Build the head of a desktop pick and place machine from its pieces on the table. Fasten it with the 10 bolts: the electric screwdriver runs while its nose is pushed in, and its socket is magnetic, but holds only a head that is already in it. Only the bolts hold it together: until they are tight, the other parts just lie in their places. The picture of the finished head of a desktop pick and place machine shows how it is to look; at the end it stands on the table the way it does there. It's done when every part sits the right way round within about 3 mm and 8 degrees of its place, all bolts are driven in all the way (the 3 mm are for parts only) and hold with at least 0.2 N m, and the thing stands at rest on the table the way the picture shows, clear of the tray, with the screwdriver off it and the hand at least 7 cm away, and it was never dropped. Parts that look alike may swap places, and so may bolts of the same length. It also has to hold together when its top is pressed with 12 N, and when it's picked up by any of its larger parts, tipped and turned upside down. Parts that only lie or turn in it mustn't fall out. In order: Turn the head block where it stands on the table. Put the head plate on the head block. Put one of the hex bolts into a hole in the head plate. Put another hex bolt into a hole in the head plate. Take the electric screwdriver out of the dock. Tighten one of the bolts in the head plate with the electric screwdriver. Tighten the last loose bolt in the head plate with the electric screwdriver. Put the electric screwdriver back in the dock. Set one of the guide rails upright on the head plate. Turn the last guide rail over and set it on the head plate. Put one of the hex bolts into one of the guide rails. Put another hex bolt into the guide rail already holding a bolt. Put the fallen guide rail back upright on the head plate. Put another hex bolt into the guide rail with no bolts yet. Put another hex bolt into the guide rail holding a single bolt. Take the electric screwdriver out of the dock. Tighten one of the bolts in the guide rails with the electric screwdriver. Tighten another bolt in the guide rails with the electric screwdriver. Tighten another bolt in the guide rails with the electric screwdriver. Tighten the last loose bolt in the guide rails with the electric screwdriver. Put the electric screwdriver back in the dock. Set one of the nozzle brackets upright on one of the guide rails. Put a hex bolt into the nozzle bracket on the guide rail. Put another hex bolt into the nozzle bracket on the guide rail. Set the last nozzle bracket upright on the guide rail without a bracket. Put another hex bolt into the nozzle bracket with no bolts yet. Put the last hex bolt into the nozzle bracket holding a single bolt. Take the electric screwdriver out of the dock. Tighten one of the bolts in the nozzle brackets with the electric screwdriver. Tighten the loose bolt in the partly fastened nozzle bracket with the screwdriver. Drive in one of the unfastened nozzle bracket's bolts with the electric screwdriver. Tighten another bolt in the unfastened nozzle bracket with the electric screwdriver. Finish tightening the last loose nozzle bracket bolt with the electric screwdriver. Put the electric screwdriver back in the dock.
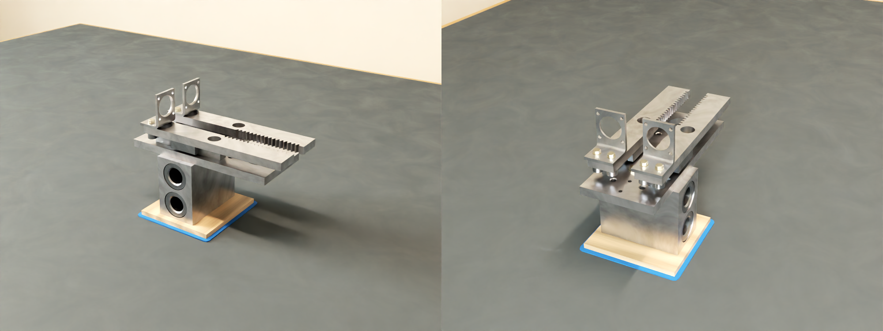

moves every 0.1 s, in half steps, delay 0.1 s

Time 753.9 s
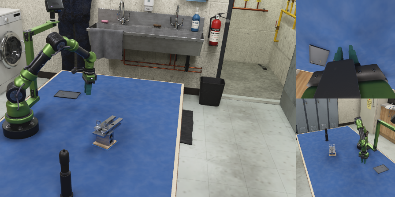C525 R414691667491600500544504410022e394596604

R420512559497516505500
R415514554496516503500
R410516549498514502500
R409514543498514502500
R406514538496514503500
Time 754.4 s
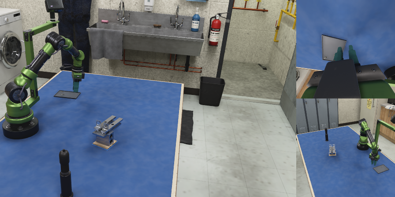C525 R391695682488599499531503405022e387599617

R409516533497514505500
R412516530497514505500e490518531
R433522524498512502500e507526525
R460532514e517530521
R483532506500502500500
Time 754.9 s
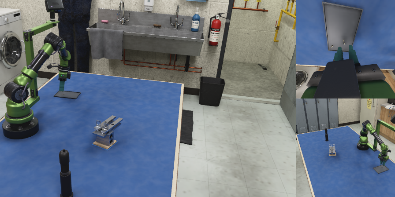C525 R370699689486599497519500402022e385603624

R496520501500502500500
R500508500
R502504500
hold
R500500500
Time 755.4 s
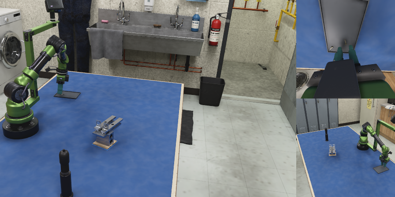C525 R368704690486599498518500402022e386606626

hold
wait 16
R502502500500500500489
R502506498500498500500
R502510498500496500500
R504510497
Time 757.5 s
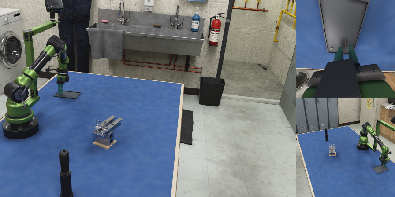C525 R368705690486599498518500402014e386606626

R504510499500498500500
R502508500
R500506500
R500504498
R500504498
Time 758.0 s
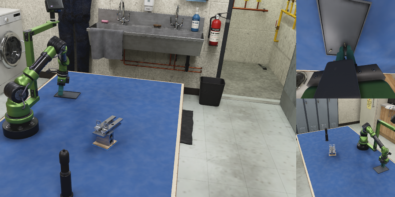C525 R369707689486599497520500402011e387607627

hold
R500502500500500500489
hold
hold
hold
hold
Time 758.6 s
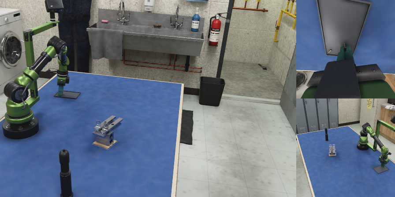C525 R369707689486599497520500402006e387607627

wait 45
R500492498
R503478495498500502500
R522470479495506505500
R549472459491512508500
R562478445490516510500e537490452
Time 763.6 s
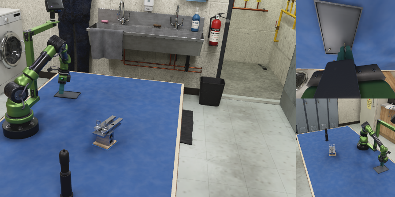C525 R374702685483598495516498401006e389604622

R567486435486520513500
R567492429487522515500
R566492425489522517500
R560494423489524518500
R553498420490524520500
